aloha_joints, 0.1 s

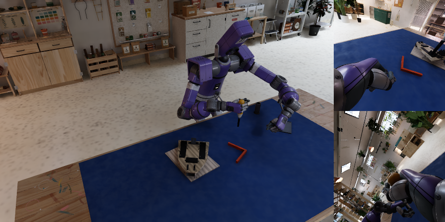R joints 34 28 2 128 81 -45 58, 472 -88 335, 6 100 6, 100 -6 3, 0, tips 36 63 103, 20 36 70, 5 34 69, -9 32 64. L joints 88 34 -65 74 102 -65 5, 538 49 117, -52 -41 -75, -77 61 21, 0, tips 35 -65 102, 21 -42 64, 5 -40 64, -10 -38 58. Torso joints 410. Base. Camera 1392 -1050 1104, -77 34 -54, 44 90 -5
[1.543, 0.593, -1.138, 1.293, 1.778, -1.128, 0.094, 0.00, 0.035, -0.065, 0.102, 0.021, -0.042, 0.064, 0.005, -0.040, 0.064, -0.010, -0.038, 0.058, 0.592, 0.485, 0.036, 2.234, 1.413, -0.782, 1.010, 0.00, 0.036, 0.063, 0.103, 0.020, 0.036, 0.070, 0.005, 0.034, 0.069, -0.009, 0.032, 0.064, 0.410, 0.000, 0.000, 0.000]

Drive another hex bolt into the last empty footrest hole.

[1.533, 0.600, -1.128, 1.279, 1.793, -1.126, 0.067, 0.00, 0.035, -0.065, 0.102, 0.021, -0.042, 0.065, 0.005, -0.040, 0.064, -0.010, -0.038, 0.059, 0.547, 0.408, -0.085, 2.219, 1.325, -0.726, 0.936, 0.00, 0.034, 0.066, 0.101, 0.022, 0.044, 0.057, 0.005, 0.045, 0.061, -0.010, 0.041, 0.053, 0.410, 0.000, 0.000, 0.000]
